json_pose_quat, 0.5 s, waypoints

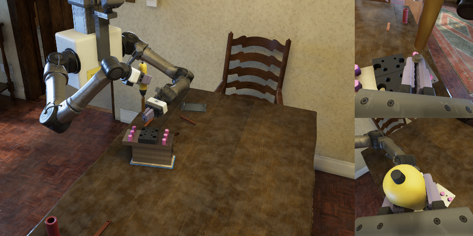R 526 -129 406, 16 87 -47, 98 -18 0, 35. L 523 -121 210, 8 -97 -23, -100 -9 0, 5. Base. Camera 1512 -1136 1046, -54 67 -51, 77 64 4
{"right": {"position": [0.526, -0.129, 0.406], "rotation": [0.329, -0.657, -0.551, -0.394], "gripper": 0.035}, "left": {"position": [0.523, -0.121, 0.210], "rotation": [0.418, 0.579, -0.531, 0.456], "gripper": 0.005}, "base": [0.000, 0.000, 0.000]}

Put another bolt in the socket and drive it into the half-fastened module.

{"right": {"position": [0.526, -0.130, 0.406], "gripper": 0.020}, "left": {"position": [0.524, -0.127, 0.217], "rotation": [0.418, 0.579, -0.532, 0.455], "gripper": 0.000}}
